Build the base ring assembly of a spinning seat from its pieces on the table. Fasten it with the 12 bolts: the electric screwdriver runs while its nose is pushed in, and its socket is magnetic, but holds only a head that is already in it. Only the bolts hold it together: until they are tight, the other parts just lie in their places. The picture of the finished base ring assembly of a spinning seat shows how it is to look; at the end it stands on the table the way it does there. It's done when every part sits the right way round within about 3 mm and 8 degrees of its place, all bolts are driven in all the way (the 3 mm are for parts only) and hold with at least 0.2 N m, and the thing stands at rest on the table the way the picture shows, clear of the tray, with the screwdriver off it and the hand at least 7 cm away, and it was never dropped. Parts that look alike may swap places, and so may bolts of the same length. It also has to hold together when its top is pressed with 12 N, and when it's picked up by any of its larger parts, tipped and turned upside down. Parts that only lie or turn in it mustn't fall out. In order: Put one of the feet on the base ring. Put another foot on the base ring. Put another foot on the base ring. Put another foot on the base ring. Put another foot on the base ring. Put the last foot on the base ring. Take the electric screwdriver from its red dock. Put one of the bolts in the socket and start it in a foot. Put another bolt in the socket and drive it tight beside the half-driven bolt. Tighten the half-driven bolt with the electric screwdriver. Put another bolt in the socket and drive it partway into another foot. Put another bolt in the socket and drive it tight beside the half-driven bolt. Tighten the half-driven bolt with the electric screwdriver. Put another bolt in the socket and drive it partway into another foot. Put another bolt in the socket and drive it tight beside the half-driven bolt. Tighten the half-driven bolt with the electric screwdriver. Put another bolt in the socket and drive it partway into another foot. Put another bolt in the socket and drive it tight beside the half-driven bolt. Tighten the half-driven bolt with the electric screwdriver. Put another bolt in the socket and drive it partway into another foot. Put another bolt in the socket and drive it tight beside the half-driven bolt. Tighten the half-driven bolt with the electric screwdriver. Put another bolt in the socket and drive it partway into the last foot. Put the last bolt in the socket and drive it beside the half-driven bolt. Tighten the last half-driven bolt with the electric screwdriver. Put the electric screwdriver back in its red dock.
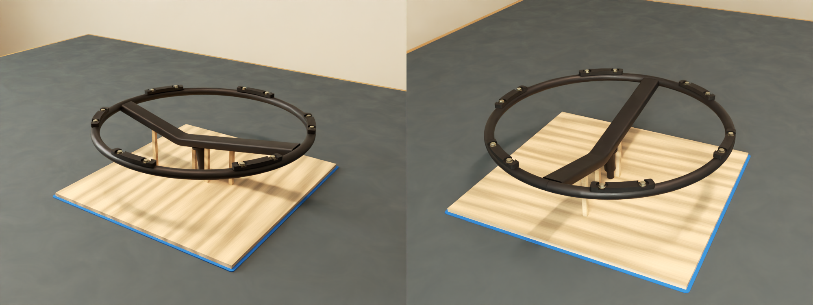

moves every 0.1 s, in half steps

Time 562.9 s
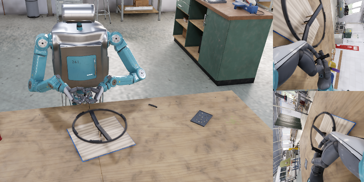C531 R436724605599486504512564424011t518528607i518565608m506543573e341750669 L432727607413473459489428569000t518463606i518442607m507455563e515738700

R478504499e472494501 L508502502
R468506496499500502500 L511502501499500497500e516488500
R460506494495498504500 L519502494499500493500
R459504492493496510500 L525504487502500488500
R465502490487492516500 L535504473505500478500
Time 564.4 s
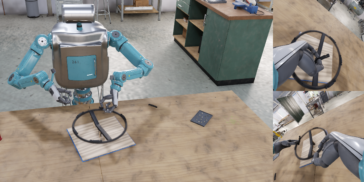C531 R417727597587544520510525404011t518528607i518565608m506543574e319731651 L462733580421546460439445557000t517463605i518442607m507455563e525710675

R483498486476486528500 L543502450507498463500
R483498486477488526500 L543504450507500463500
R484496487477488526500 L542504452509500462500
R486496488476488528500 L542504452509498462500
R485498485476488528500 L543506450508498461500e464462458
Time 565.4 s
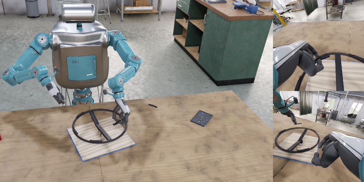C531 R407728589550586506529490405011t518528607i518565608m506543574e315719641 L487737555470591472415488550000t517463606i518442607m507455563e505693652

R486498488477488526500 L532514458505498469500
R486500488477488526500 L525518470504500475500
R484500487476488528500 L518520480502500483500
R485500490476488528500 L507520490
R485502490477488526500 L502516496499500497500
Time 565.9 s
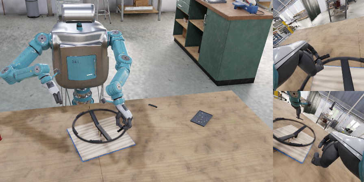C531 R402728585528596490543478413011t518528607i518565608m506543574e315714638 L493742549485596475413500550000t517463606i518442607m507455563e490691647

R487502491479488523500 L501510498t501495498
R489502492480490521500 L498504499
R492502493485492515500
R496500495493496510500
R499500497495498504500
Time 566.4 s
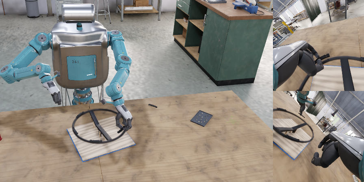C531 R399728583515596478553473419011t518528607i518565608m506543574e314713637 L493743549485596475413500550000t518463606i518442607m507455563e489692647

R500500500
hold
hold
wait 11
Li501505498
hold
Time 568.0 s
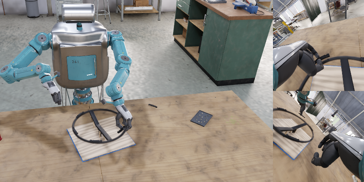C531 R399729583515596477553473420011t518528607i518565608m506543574e314713637 L493743549485596475413500550000t518463606i518442607m507455563e489692647

hold
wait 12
L500502500
L500506500
L500510500
L501512498501502498500
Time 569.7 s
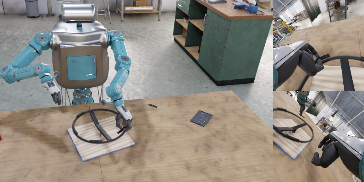C531 R399729583515596477553473420011t518528607i518565608m506543574e314713637 L493744549485596475413500550000t518463606i519442608m507455563e489692647

L501512498
L500512500498502499500
L499512502498502499500
L502512501
L500510500
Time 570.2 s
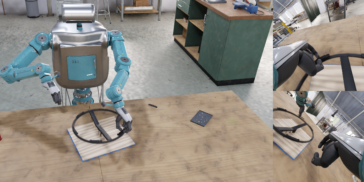C531 R400729583515596477553473420011t518528607i518565608m506543574e314713637 L493747549486596475414501552000t518463606i519442608m507455563e488694647

L500510500
L500508500
L500506500
hold
L500502500
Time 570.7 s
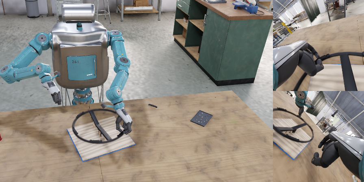C531 R399729583515596477553473420011t518528607i518565608m506543574e314713637 L493749549486596475414501552000t518463606i519442608m507455563e488695647

L498502499
L498504499
L500504500
L500506500
L500500500
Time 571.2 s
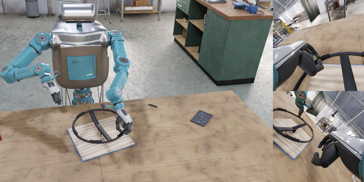C531 R399728583515596477553473420011t518528607i518565608m506543574e314713637 L493749549486596474414501552000t518463606i519442607m507455563e487695647

hold
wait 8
Lt500497499i500503499
Lt499500500i500501500
Lt500501500i500499500
Lt500502500i500498500
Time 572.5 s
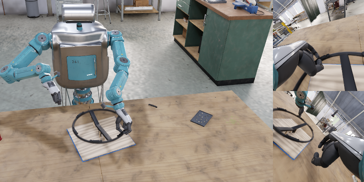C531 R399729583515596477553473420011t518528607i518565608m506543574e314713637 L493749549486596475414501552001t518464606i518442608m507455563e487695647

Lt501503500i500497500
Lt500504500i499496500
Lt499509500i499492500m500501505
Lt499509501i499492500m500502507
Lm500502508
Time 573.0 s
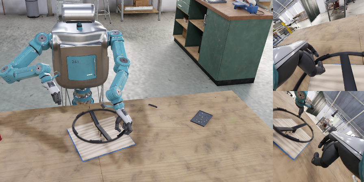C531 R399729583515596477553473420011t518528607i518565608m506543574e314713637 L493749549486596475414501552013t517473606i517433608m507456567e487695647

Lt500503500m500500506
Lm500499504
Lm500499503
L500498500
L500492500
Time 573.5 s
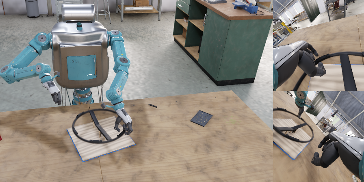C531 R399729583515596477553473420011t518528607i518565608m506543574e314713637 L493749549486596475414501552017t517475606i517431608m507456574e487695647

L504478502
L507462508
L509456516
L512462520
L509476516
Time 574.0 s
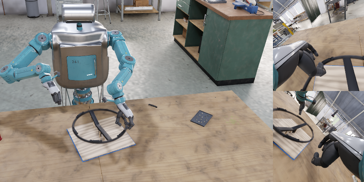C531 R400729583515596477553473420011t518528607i518565608m506543574e314713637 L494740552486596474414502551017t517475606i517431608m507456574e497692649

hold
hold
hold
hold
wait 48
L502500501500502500500t500498500i500502500
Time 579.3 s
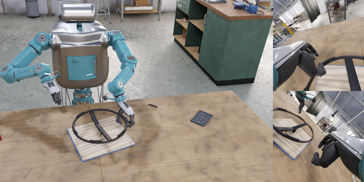C531 R399729583515596477553473420011t518528607i518565608m506543574e314713637 L495739553486596475414501552017t517475606i517431608m507456574e498692649

L502498505504504502500t500499500i500501500
L502498513507504504500t500497499i500503499m500500498
L503496524512508507500t500495499i501505498m500500497
L505492537518514512500t500495499i501505498m500500497
L507488547524520515500t500495499i500504499m500500497
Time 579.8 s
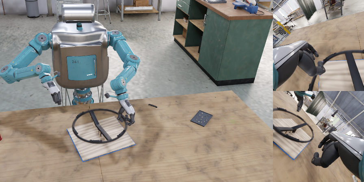C531 R399729583515596478553473420011t518528607i518565608m506543574e314713637 L495738558479597484418492557010t517471605i518436606m507456571e504692651

L509484555524522518500i500503499m500500497
L511478560524524520500t500502501i499497502m500500502
L515474565524526520500m500500502e553486529
L520472568521528520500m499500505
L524474570517530523500t500502501
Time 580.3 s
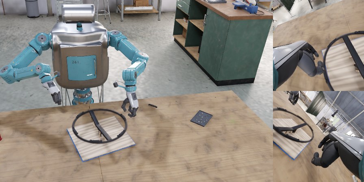C531 R399729583515596478553473420011t518528607i518565608m506543574e314713637 L498732575463592510436467569011t517471606i517434608m506456572e517689659

L527476572513532523500m500500502
L533480573510532524500
L540486576506532523500
L547494582500532521500
L553500583494534519500
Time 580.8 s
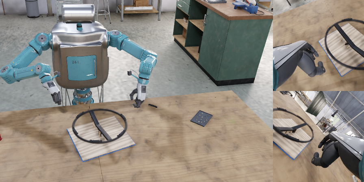C531 R399729583515596478553473420011t518528607i518565608m506543574e314713637 L506728596451583528466453582012t517472606i517434608m506456574e532692674

L556510582490534518500
L561524581488532514500
L563534582484530512500
L562542579482530508500e534504589
L562548574479528505500
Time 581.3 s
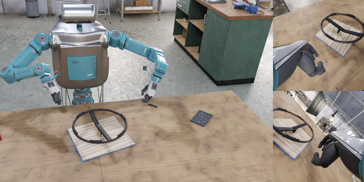C531 R400729583515596478553473420011t518528607i518565608m506543574e314713637 L522734618451581532497462593012t517472606i517434608m506456574e543695697

L562554570478528499500
L563558568477526497500
L562560566476526494500
L562562563474526493500
L557562558473528490500
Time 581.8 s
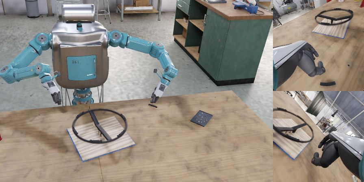C531 R399729583515596478553473420011t518528607i518565608m506543574e314713637 L538750636461589524520483597012t517472606i517434608m506456574e546694716

L553560554474526486500
L547554548476524485500
L542546541480520487500
L531534531485516490500
L519522519492510493500
